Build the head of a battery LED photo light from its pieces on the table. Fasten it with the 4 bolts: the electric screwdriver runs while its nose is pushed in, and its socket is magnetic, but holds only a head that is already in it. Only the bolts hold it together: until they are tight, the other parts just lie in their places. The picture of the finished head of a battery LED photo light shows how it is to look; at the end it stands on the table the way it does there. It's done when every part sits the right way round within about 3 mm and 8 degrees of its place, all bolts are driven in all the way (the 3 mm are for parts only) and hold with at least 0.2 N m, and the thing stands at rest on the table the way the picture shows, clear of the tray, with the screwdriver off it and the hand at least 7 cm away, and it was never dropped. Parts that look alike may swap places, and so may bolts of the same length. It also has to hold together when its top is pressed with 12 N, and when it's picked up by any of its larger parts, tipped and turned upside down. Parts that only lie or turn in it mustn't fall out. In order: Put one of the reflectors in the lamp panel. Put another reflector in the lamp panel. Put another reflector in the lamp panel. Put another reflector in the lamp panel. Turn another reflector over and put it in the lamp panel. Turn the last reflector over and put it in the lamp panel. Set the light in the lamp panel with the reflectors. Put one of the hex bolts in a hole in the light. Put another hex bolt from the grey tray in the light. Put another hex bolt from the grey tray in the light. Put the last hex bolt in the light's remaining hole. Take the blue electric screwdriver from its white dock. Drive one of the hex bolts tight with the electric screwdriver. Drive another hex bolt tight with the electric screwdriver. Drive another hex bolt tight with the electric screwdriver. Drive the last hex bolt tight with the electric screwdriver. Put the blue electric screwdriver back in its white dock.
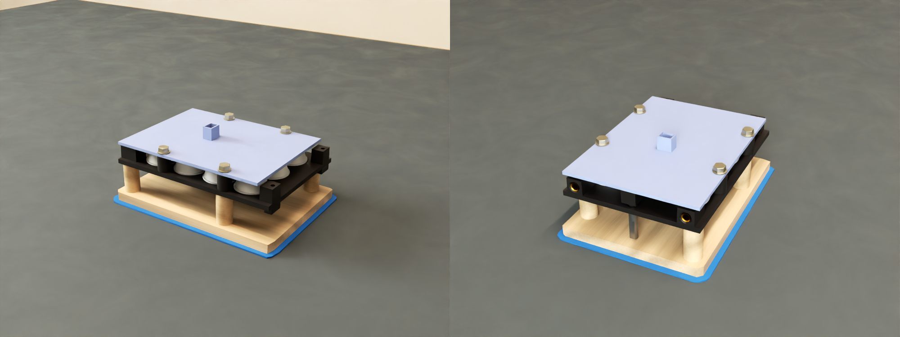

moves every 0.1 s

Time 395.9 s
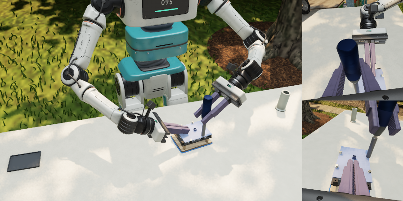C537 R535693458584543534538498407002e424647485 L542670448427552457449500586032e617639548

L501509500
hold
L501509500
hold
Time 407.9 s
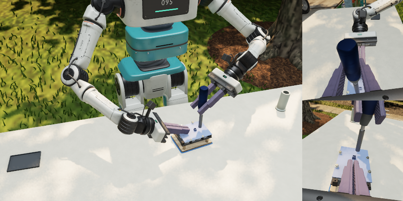C537 R535693458584543534538499407002e424647485 L539666458428554456449501586032e621637554

L491500524
L492501520
L495500514
L497500509
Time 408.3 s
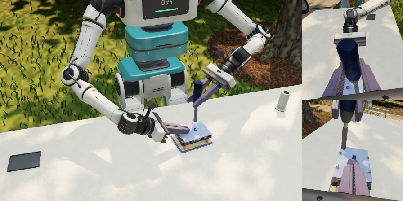C537 R535693458584543534538498407002e424647485 L536666467428553456449501586032e623637560

L499500504
hold
L500500500
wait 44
L500500500
L499502500
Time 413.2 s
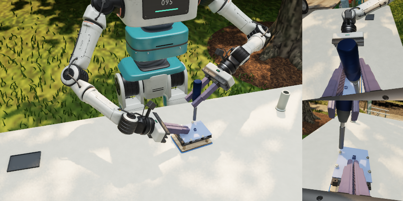C537 R535693458584542534538499407002e424647485 L535666468427553457449501586032e624637561

L498504499
L498505499
L498505499
L499504499
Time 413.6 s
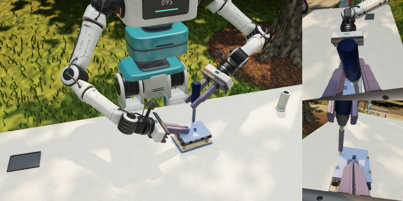C537 R535693458584542534538499407002e424647485 L534668468427553457449501586032e623638560

hold
L500502500
L499502499
hold
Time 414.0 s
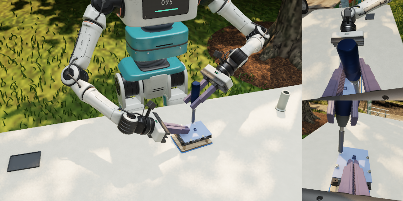C537 R535693458584543534538498407002e424647485 L534668467427553457449501586032e623638560

hold
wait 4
Le497505501
hold
L499504500
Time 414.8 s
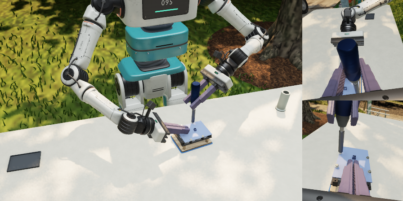C537 R535693458584542534538498407002e424647485 L534668467427553457449501586032e622639560

L500505500
L500506500
L500506499
L500506500
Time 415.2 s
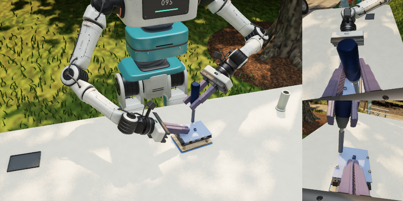C537 R535693458584543534538498407002e424647485 L534669467427553456449501586032e622640560

L500506500
L500505500
L500506500
L500506500
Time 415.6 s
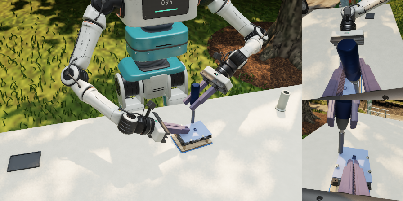C537 R535693458584543534538498407002e424647485 L534670467427553456449501586032e622640560

L500506500
L500507500
hold
L500507500
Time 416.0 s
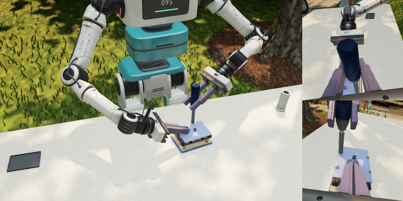C537 R535693458584543534538498407002e424647485 L534670467427553456449501586032e622640561

hold
L500507500
hold
L500508500
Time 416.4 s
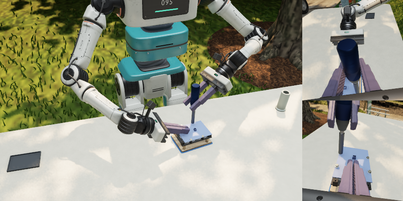C537 R535693458584543534538498407002e424647485 L534670467427553456449501586032e621640561

hold
hold
hold
hold
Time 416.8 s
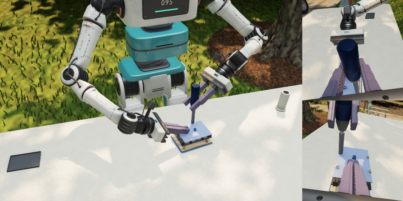C537 R535693458584543534538498407002e424647485 L534670467427553456449501586032e621640561

hold
hold
L500508500
hold
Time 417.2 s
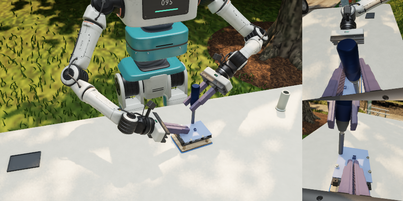C537 R535693458584543534538498407002e424647485 L534671467427553456449501586032e621640561

hold
hold
hold
hold
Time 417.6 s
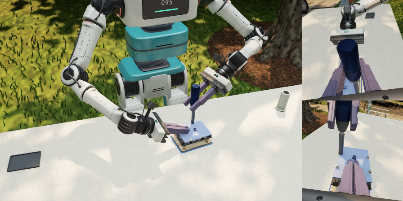C537 R535693458584543534538498407002e424647485 L534671467427553456449501586032e621640561

hold
Le495507502
hold
hold
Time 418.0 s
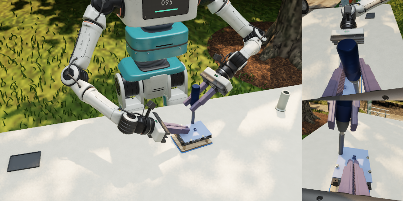C537 R535693458584543534538498407002e424647485 L534671467428553456448501586032e620642561

L499507500
hold
L500508500
hold
hold
hold
L500507500
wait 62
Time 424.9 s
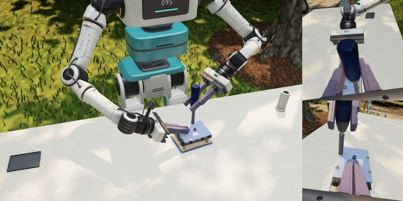C537 R535693458584543534538498407002e424647485 L534671467427553456449501586032e620642561

hold
hold
hold
L500503500
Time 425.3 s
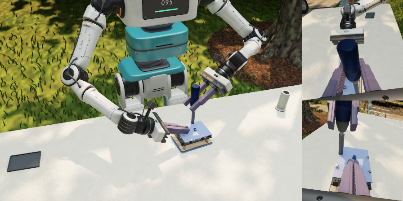C537 R535693458584543534538498407002e424647485 L534671467427553456449501586032e620642561

L500499500
L500496500
L500495500
L500491500
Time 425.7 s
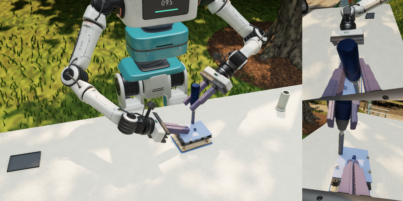C537 R535693458584542534538499407002e424647485 L534670467427553457449501586032e621641561

L499487500
L496489498
L492492495
L486496494
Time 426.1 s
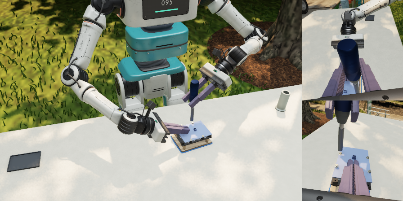C537 R535693458584543534538499407002e424647485 L532665466427554457449501586032e621641558

L482498492501500501500
L482499491
L483500492500500501500
L487501494
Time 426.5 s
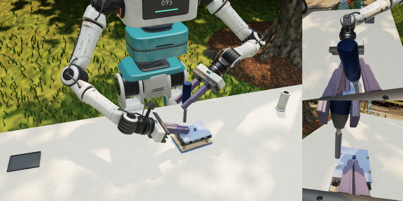C537 R535693458584543534538499407002e424647485 L524665463427553457449499586032e616643552

L492500496
hold
hold
hold
hold
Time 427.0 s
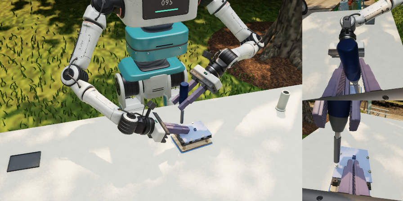C537 R535693458584542534538499407002e424647485 L522665462427553457449499586032e615644551

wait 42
L500502499
L500505499
L500508499
L500510500
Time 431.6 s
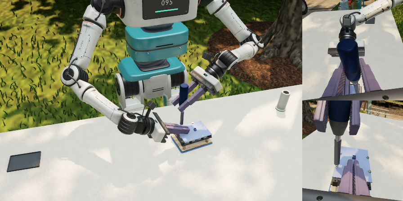C537 R535693458584542534538499407002e424647485 L522667462427553457449499586032e614644551

L500511500
L501512500
L500510500
hold
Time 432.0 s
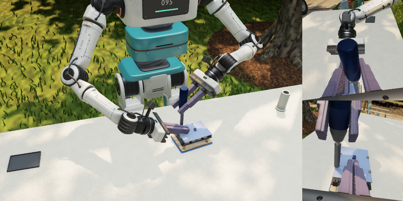C537 R535693458584543534538498407002e424647485 L522670462427552457449499586032e614645552

hold
hold
hold
L500508499
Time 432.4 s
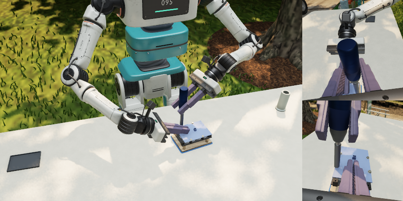C537 R535693458584543534538498407002e424647485 L522670462427553457449500586032e614645552

hold
hold
L500508500
hold
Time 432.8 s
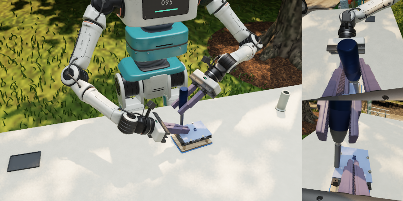C537 R535693458584543534538498407002e424647485 L522670462427553457449499586032e614645552

hold
hold
hold
L500508500
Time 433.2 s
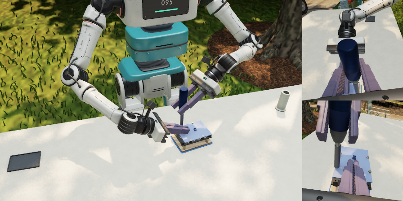C537 R535693458584543534538498407002e424647485 L522670462427553457449500586032e614645552

hold
hold
hold
L500508500
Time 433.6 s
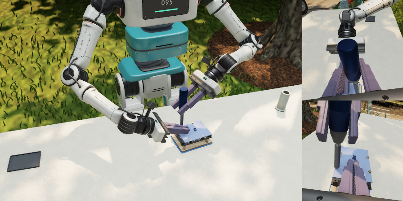C537 R535693458584543534538498407002e424647485 L522670462427553457449500586032e614645552

hold
L500508500
hold
L500509500
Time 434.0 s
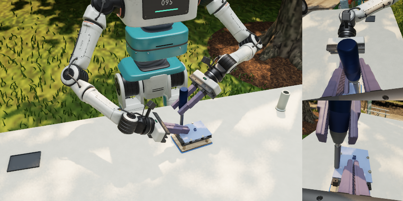C537 R535693458584543534538498407002e424647485 L522671462427553457449500586032e614645552

hold
hold
hold
hold
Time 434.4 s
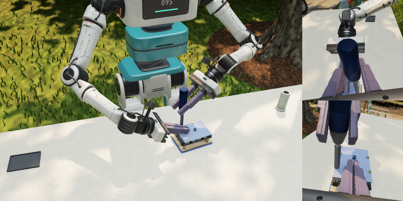C537 R535693458584543534538498407002e424647485 L522671462427552457449499586032e614645552

hold
hold
L500508499
hold
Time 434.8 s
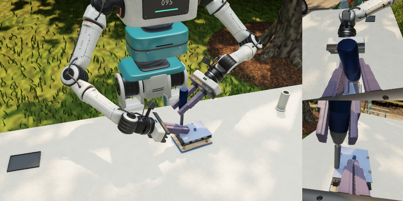C537 R535693458584543534538498407002e424647485 L522671462427553457449499586032e614645552

hold
hold
Le495506504
hold
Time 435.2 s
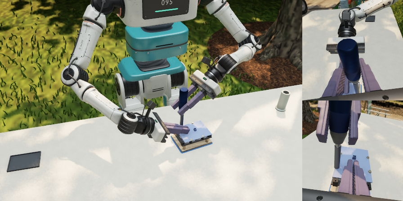C537 R535693458584543534538498407002e424647485 L522671462427553457449499586032e613646552

hold
hold
hold
hold
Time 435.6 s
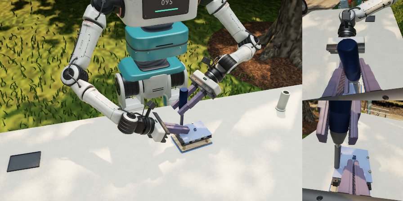C537 R535693458584543534538498407002e424647485 L522671462427553457449499586032e613646553

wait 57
L500504500
L500501500
L500497500
L500495500
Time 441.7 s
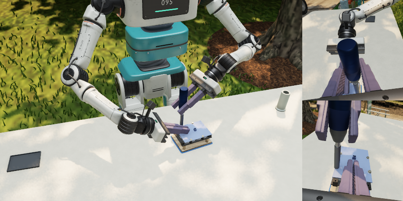C537 R535693458584542534538499407002e424647485 L522670462427553457449500586032e613646552

L502489500
L505479501
L510475503
L514473505
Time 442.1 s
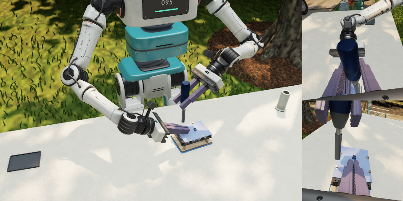C537 R535693458584543534538499407002e424647485 L524662463427553457449499586032e615643552

L522475508500499500500
L530480511500498500500
R497505500 L539487513500497500500
R496502500 L545494516500496500500
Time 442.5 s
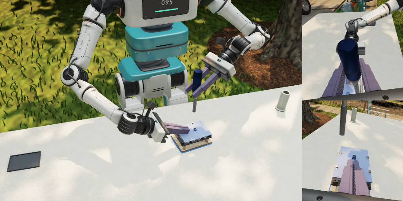C537 R534693458584543534538499407002e423647485 L537654468428553455446500584032e624637560

R494495499 L549497517501496500500
R492487496500500501540 L550498517501496500500
R492476492500500500540 L551498517500496500500
R490470488500500500540 L551499517500496500500
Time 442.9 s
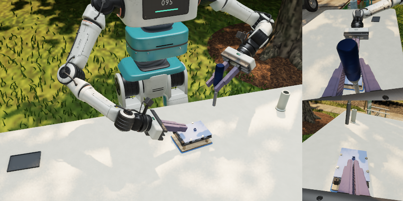C537 R532689457583544534538499407002e420644484 L556653474431553451442499581032e632627578

R488464484500500500540 L551499517500496500500
R486459481500500500520 L551499517500496500500
R487459482 L551498517500495500500
R489464485500499500500 L551498518500495500500
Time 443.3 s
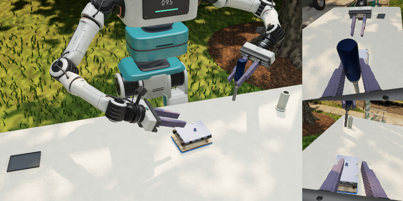C537 R526670449583544533538499407042e416637480 L581652483435553446436499577032e635613594

R491474488 L551499518501496499500
R494485492 L551499518501496499500
R497493496 L551498518500496500500
L551498517500496500500
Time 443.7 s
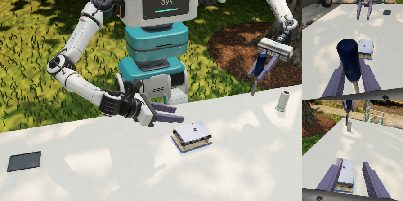C537 R523662445583544534538499408050e415633477 L603651491439553442431499572032e636591601

L551497517500496500500
L551497517500496500500
L551498517500496500500
L550499518500495500500
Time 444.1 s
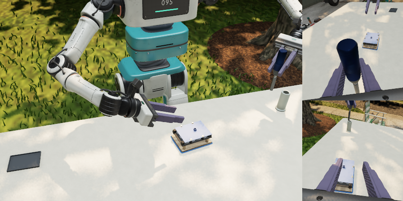C537 R523662445583544534538499408050e415633477 L626650498442553438426500568032e635583602

L546501517500496501500
L540503514500497501500
L528508510500498500500
L516510507500498500500
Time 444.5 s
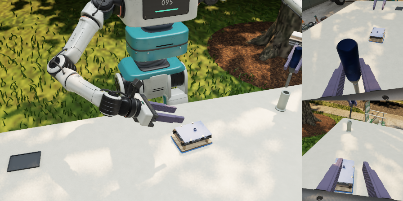C537 R523662445583544534538499408050e415633477 L644651505445552435423500564032e635587601

L507509504
L502507501
L500504500
hold
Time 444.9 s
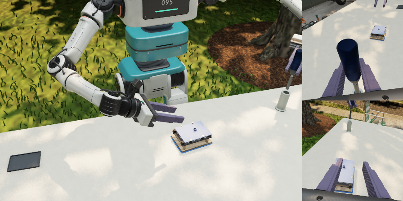C537 R523662445583544534538499408050e415633477 L646654505446552434422499563032e636590601

hold
hold
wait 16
L500501500
L500503500
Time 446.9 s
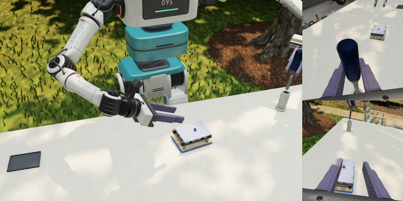C537 R523662445583544534538499408050e415633477 L645655506446552434423499563032e636590601

L501505500500500499500
L501509500
L500512500
L500515500499500500500
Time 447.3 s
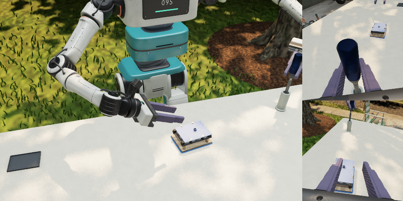C537 R523662445583544534538499408050e415633477 L646659505446553434423500563032e636593601

L500519500
L500523500
L501526500
L500528500
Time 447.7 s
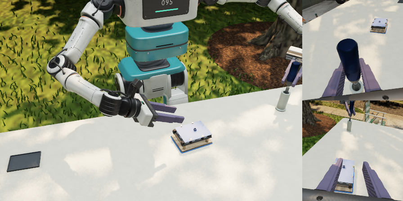C537 R523662445583544534538499408050e415633477 L646670505446552434423501563032e636603600

L500526500
L500519500
L500513500
L500510500
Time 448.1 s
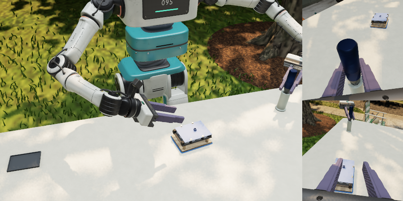C537 R523662445583544534538499408050e415633477 L646679505446552434423501563032e635610598

L500507500
L500505500
L500503501
L500501501
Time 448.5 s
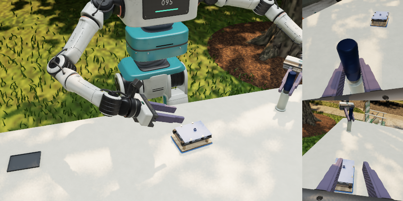C537 R523662445583544534538499408050e415633477 L646681505446552434423501563032e634613598

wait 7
L500500500500500500531
hold
hold
hold
hold
